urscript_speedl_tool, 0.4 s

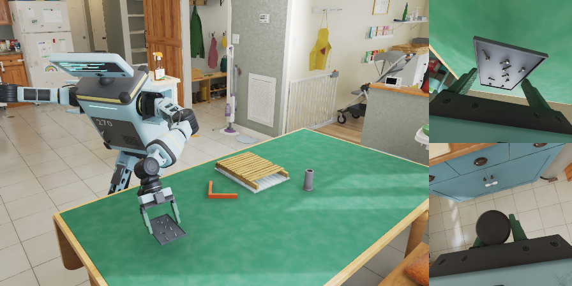R -1298 505 1391, -37 88 -29, -61 0 79, 36. L -179 703 979, 31 84 -45, 83 -1 56, 96. Base. Camera 804, 0 37 93, 100 0 0

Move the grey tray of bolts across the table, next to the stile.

speedl(in_tool([0.000, 0.000, 0.000, 0.00, 0.00, 0.00]), a=5) # right
rq_move(194) # right
speedl(in_tool([-0.053, 0.004, -0.086, 0.00, 0.00, 0.00]), a=5) # left
rq_move(56) # left
set_base([0.000, 0.000, 0.000])
